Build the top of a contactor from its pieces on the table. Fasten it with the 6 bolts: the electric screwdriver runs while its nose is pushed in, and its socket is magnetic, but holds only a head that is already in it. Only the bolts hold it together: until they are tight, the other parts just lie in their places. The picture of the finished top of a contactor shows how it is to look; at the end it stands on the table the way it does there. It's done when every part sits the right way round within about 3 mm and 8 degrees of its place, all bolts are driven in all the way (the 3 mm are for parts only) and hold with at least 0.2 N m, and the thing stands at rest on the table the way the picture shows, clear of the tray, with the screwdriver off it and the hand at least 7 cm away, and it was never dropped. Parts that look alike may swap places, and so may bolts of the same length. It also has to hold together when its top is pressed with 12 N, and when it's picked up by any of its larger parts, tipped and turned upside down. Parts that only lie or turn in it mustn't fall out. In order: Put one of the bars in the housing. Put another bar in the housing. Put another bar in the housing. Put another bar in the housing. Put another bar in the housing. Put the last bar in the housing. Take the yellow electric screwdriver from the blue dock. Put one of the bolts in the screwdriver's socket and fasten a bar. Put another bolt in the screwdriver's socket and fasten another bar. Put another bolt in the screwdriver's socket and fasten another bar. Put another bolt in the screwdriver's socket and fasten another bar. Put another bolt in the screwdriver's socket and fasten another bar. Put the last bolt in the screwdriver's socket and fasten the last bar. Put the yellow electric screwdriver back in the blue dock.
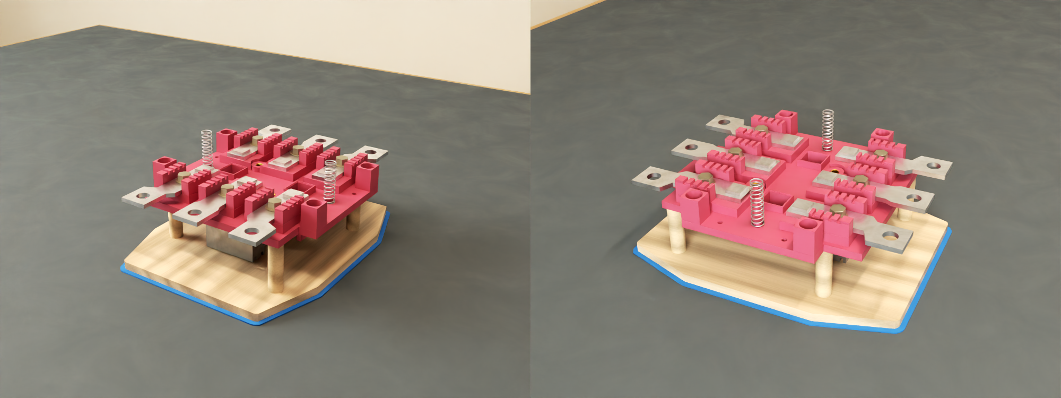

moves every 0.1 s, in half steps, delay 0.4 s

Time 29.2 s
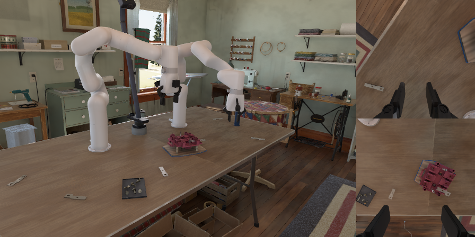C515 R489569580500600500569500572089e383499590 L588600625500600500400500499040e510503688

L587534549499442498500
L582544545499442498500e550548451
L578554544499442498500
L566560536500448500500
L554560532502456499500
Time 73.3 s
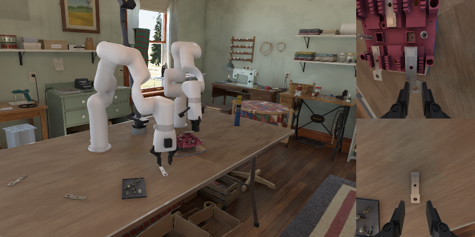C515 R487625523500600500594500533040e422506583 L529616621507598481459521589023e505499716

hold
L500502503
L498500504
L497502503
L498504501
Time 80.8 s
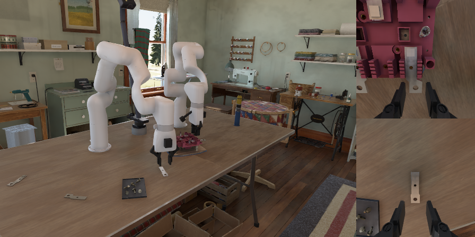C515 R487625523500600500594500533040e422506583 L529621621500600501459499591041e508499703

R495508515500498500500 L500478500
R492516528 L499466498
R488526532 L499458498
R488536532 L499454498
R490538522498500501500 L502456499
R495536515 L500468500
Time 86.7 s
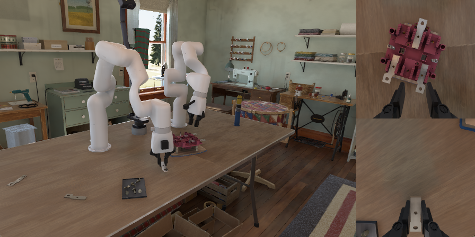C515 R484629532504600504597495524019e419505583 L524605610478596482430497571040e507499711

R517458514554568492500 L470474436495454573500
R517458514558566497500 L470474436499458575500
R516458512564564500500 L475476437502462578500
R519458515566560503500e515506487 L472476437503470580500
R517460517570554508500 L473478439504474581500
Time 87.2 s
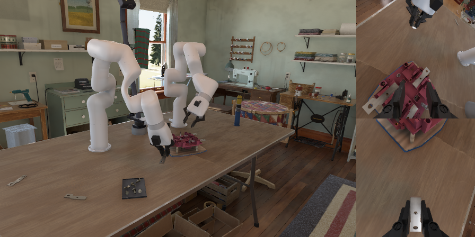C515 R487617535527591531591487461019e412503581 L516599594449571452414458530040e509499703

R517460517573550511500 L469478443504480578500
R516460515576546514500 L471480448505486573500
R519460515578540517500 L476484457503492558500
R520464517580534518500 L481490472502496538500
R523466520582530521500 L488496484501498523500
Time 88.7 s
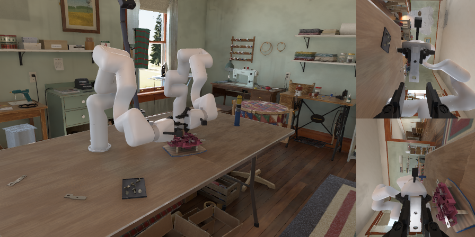C515 R502589548569502573501600496019e424512567 L502589567429500430500400500040e517510675

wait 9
L499500498
L493500495
L488498489502502499500
L483498483
L483498480502502499500
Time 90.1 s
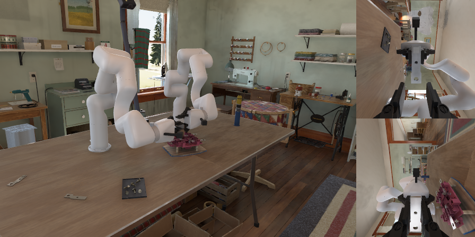C515 R503589549569500572500600500019e425512566 L502589567429500430500400500040e517510675

L480502483
L487498485499502498500
L492500491
L495500494
hold
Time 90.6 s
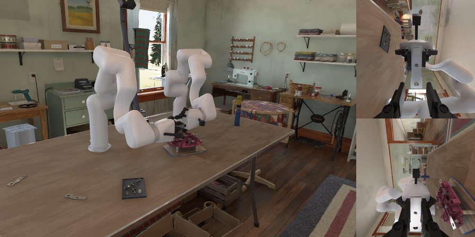C515 R503589549569500573500600500019e425512566 L498589564427501431500400499040e516510674

L499502498
hold
L500500500500500500469
hold
hold
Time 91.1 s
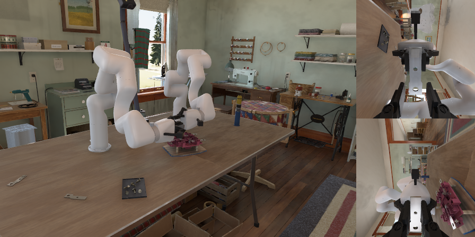C515 R503589549569500572500600500019e425512566 L496589562427501432499400499040e515511673

hold
hold
hold
hold
hold
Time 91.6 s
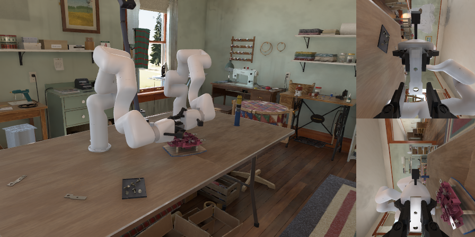C515 R503589549569500572500600500019e425512566 L496589562427501432499400499040e515511673

hold
hold
hold
hold
hold
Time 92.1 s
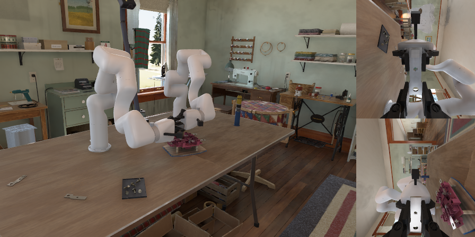C515 R503589549569500572500600500019e425512566 L496589562427501432499400500023e515511673

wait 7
R501500502500500500521
hold
hold
hold
hold
hold
R499500498
R496500495 L503500503
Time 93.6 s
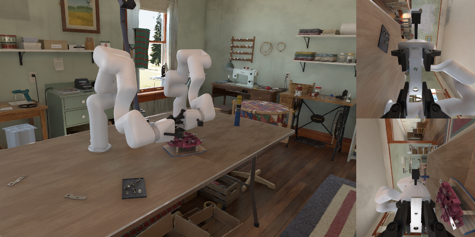C515 R503589549569500573500600500036e425512566 L496589562427501432499400499023e515511673

R492500491 L508500509
R483502483498500501500e503502497 L519500518499498493500
R472502471494500502500 L529502525497498484500
R456502456485500505500 L539504535494500466500
R443502446480498507500 L544506544491502447500
R432504440474498512500 L545504548488506428500
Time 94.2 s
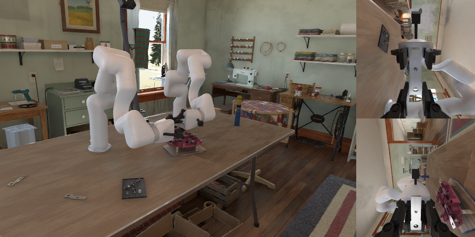C515 R502589548569500573500600500040e425512566 L497589563427501432499400499023e516511673

R426508440468496515500 L544510554487510415500
R420508432463496516500 L546514556488516410500
R417512435463496516500 L544520557491520410500
R415512433463494516500e482490507 L543524555495528412500
R417512432462492517500 L542524554499534413500
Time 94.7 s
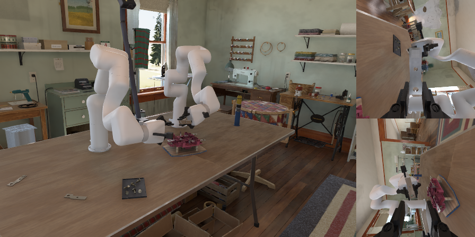C515 R490590537568514572495599487040e421511565 L507590572431523431463407507023e514505684

R414514432463492519500 L542526554503540415500
R415514433465492517500 L540528552506544418500
R417516435465490517500 L537532552511550421500
R417516435463490519500 L537536552517556425500
R416518437465490520500 L538542547522556431500
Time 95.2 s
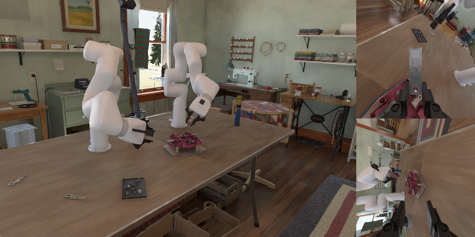C515 R468593519561545565483587455040e415508566 L519595587453565440412462528023e509499702

R415522436465488520500e500500500 L534550545526556438500
R418522433467488520500 L526556539525550446500
R421524434467488520500 L522558531523540459500
R419530435466486522500 L513550521516528473500
R419534438467486523500 L508532512508514488500
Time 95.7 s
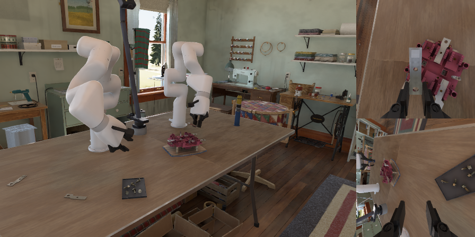C515 R445597502547573550475565428040e411506566 L530604601486592464428516567023e507499708

R419540438468486525500 L502516506503506495500
R418546439468486525500e518510490 L501508504
R424554447470486523500
R432560453472488522500
R445564461476488521500
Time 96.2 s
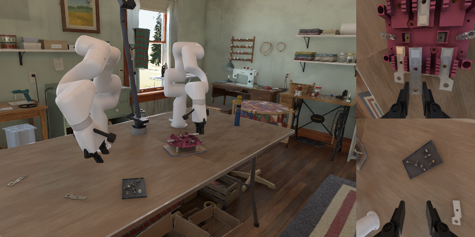C515 R424604485528591530476537410040e412507565 L535616608508598480459521589023e508499703

R459564472479490518500
R477552480485492513500
R487536488491496508500
R498520494
hold
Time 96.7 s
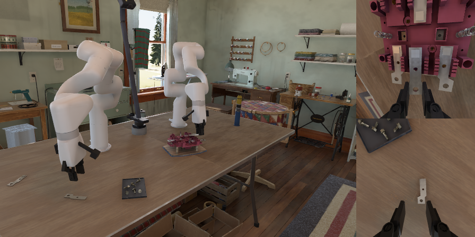C515 R404618471506599508483509402040e416511561 L535617608509598481460521589023e508499702

hold
R500500500
hold
hold
hold
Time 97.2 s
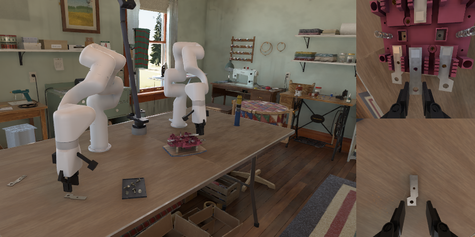C515 R401626468500600501486501401040e419514558 L535617608509598481460521589023e508499702

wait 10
L499500498502500499500
L497500500505500493500
L494502500506500492500
L497506500
L498508501
L500506503
L500504506
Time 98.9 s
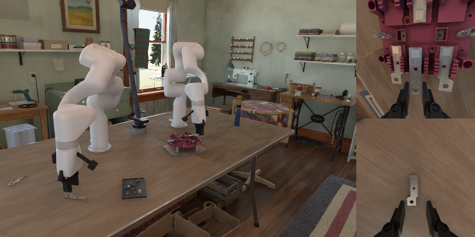C515 R401626468500600501486501401040e419514558 L534617608512598483461520590023e508500702

hold
L498500504
L498502501
L498506501503500500500
L500508500511500504500
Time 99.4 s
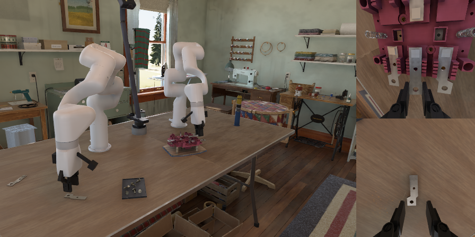C515 R401626468500600501486501401040e419514558 L534619609512598484461520590023e508500701

L500508497518500508500
L500508497521500509500
L500506497518500508500
L500504500515500508500
L500502500511500506500
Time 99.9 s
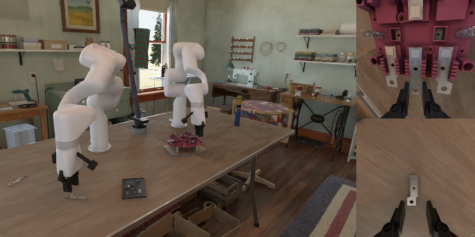C515 R401626468500600501486500401040e419514558 L534620609511599489460515591023e508500699

L500504500
L500504500502500499500
hold
hold
hold
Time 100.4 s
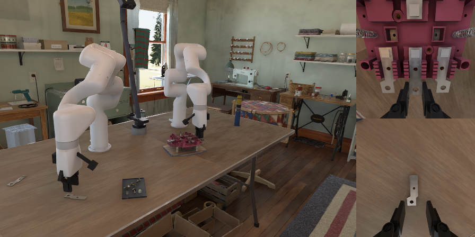C515 R401626468500600501486500401040e419514558 L534621609504600502460499592023e510502692

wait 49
L500500500500500500517
hold
hold
L500500500
hold
hold
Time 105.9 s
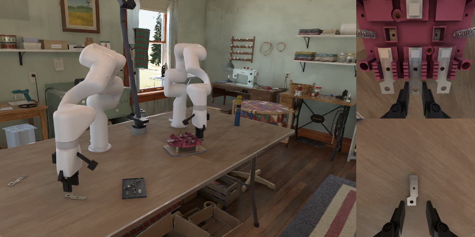C515 R401626468500600501486501401040e419514558 L534622609504600502460500592026e511502692

R503502500 L500496500
R511506501 L500488500
R523516502500498500500 L502476499
R534528502e520512496 L500464500
R531536502497498500500 L499456498
R524538500497496500500 L499452498
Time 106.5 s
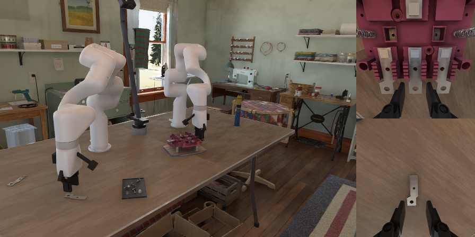C515 R401626468500600501486500401040e419514558 L534622609504600503460499592040e511502692

R511536501500498500500 L500458500
R507526499 L500472500
R500516497 L500484500
L500490497
R500504500
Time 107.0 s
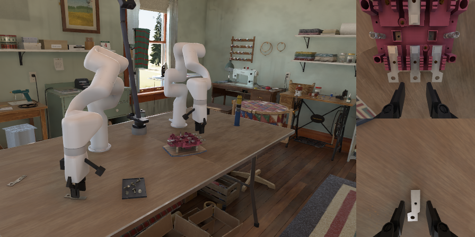C515 R408633468500600500488500401040e423517556 L534612609505600502460500592040e509500698

hold
R498502501500500500469
hold
hold
hold
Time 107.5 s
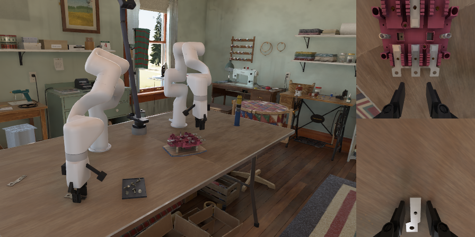C515 R408637468500600500488500401040e424519554 L534608609504600502460500592040e508500700

hold
hold
hold
hold
hold
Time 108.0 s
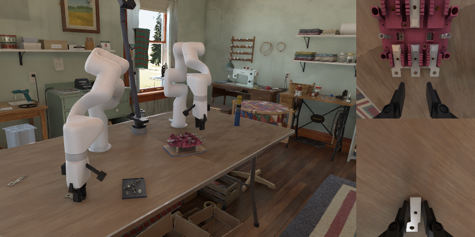C515 R408637468500600500488500401024e424518554 L534608609504600502460500592040e508500700

hold
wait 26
R501498502 L496498498498494501500
R503492500 L490496495495486507500
R503478500502502499500 L480490489489472515500
R504462502503504497500 L470484484483456520500
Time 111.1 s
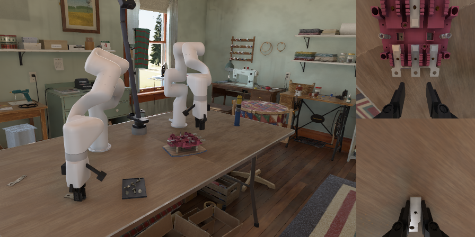C515 R408637468500600500488500401019e424518554 L534608609504600502460500592040e508500700

R509444511508510493500 L462478477480442528500
R519432525514516488500e481472530 L455476476479434537500
R530426543521524484500 L452474475481430543500
R544428560528530481500 L447468472484428548500
R550436573535532480500 L445468471488430553500
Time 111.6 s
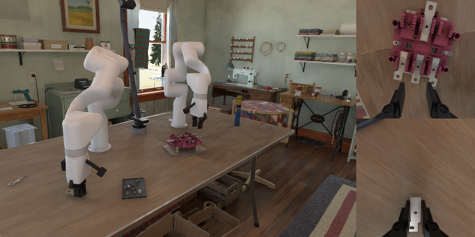C515 R409631468501600501486502401019e423516556 L529605606494600493438502578040e508499702

R554444580538534480500 L448470471490432556500
R557452583541534480500 L449470472494436561500
R559458586542534482500 L449472472500442564500
R563462591544532483500 L448472471502444567500
R567464593545532485500 L450470470505448570500
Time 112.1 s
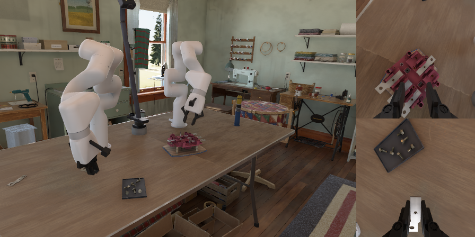C515 R419614483519596521465527410019e415509565 L516598599467588467407475528040e506499708

R567468593546528486500e488492516 L452470473508452573500
R567468593548528488500 L451472471512456577500
R563470594550526491500 L449474472513464579500
R562470592552524492500 L452470473514470580500
R564472595553522491500 L451468471517474583500
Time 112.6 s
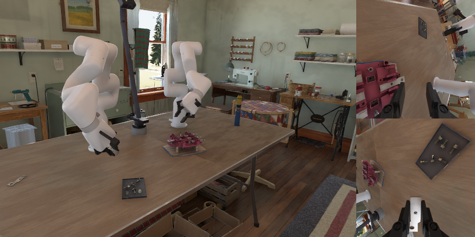C515 R435603506542579545448561441019e407504571 L502590591445562444435426482040e506499709

R565476590552520492500 L451470471518480582500
R563480588553518494500 L454474471517486575500
R563482591554514495500 L457478471515490569500
R562484587554512498500 L466486476511496552500
R569484586554510498500 L476496484506498534500
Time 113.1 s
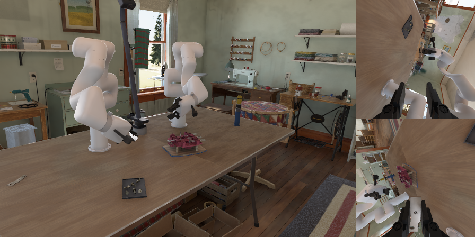C515 R451596530559551563444582485019e403502575 L489582583432525432508409459040e507499703

R565486578550508496500 L489496491503498519500
R558488569546506498500e540510497 L493500498
R543492553533504498500
R529494533520502499500
R514496517510502499500
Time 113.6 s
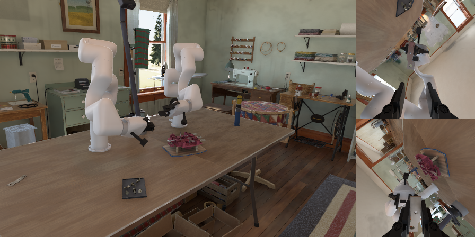C515 R469591552567517572447579531019e406502575 L481578577430500428550429451040e508501693

L500500500
R500500500
hold
hold
hold
